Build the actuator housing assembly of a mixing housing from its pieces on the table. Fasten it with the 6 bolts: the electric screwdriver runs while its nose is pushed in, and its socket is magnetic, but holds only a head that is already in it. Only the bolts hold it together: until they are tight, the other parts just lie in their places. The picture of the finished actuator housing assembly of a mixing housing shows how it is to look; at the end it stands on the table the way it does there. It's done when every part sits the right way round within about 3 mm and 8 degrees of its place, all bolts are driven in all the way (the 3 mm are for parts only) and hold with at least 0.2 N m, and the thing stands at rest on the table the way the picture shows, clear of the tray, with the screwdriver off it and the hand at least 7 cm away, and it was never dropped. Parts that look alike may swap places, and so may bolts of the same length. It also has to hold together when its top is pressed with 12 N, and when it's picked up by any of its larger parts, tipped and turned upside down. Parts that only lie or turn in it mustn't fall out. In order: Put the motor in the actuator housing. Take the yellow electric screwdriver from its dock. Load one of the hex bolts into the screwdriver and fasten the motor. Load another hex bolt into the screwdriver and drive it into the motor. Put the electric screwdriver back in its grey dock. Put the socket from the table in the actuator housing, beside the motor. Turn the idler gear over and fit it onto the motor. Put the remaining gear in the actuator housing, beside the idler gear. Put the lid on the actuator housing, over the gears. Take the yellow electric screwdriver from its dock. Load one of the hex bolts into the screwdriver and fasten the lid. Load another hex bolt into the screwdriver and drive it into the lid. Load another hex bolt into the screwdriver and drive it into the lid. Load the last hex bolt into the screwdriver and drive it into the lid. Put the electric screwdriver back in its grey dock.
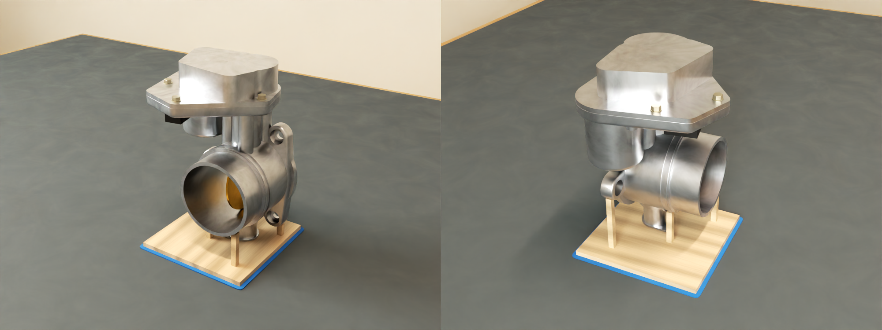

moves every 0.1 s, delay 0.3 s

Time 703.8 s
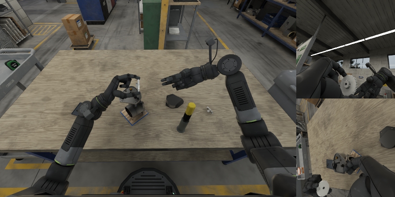C551 R518581345405513470489575565066t515506624i524587625m506587625r490540566l478539560e594600283 L486581339599511508496580440028t515483624i515424626m506455563r490457556l478459551e414622251 E500550

R509505504517493495500 L494507512501512528500
R509504504517493495500 L495507512500509529500
R508504504516493495500 L495507512500505529500
R508504504516494496500 L496507511500501530500
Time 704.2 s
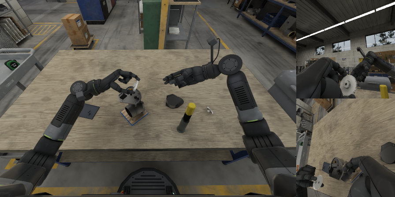C551 R521583347409525466487560579066t515506624i524587625m506587625r490540566l478539560e595599282 L483585344590542487458574448028t515483624i515424626m506455563r490457556l478459551e402610269 E500550

R508504504516494496500 L496506510500498530500
R508504504517494496500 L497506509500495529500
R508505504516493495500 L497506510500492528500
R508505504516493495500 L497508509501489528500
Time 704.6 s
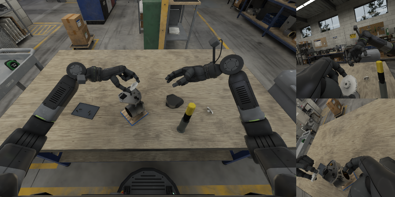C551 R525586349415540465481540590066t515506624i524587625m506587625r490540566l478539560e597599282 L480591349562576482427548451028t515483624i515424626m506455563r490457556l478459551e394592285 E500550

R508505504516494495500 L497508509502487527500
R507504504516494496500 L497509508502484525500
R506504503515494496500 L497508508503482523500
R506503502513495497500 L497510508504482521500
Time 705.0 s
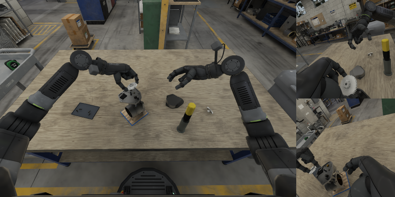C551 R528589351421551466476524594066t515506624i524587625m506587625r490540566l478539560e597599281 L478594353536592487422523442028t515483624i515424626m506455563r490457556l478459551e393583290 E500550

R505502501510496497500 L498514506504483518500
R504502501508496498500 L499518504504487513500e508497507
R502501501507497498500e497503499 L500519501
R501501500505498499500 L500515500501498502500
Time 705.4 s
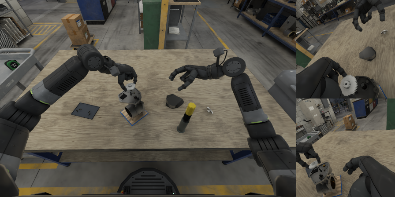C551 R531591353426561472469506595066t515506624i524587625m506587625r490540566l478539560e598599279 L475600357506600497435502424028t515483624i515424626m506455563r490457556l478459551e396576297 E500550

L500510499
hold
hold
hold
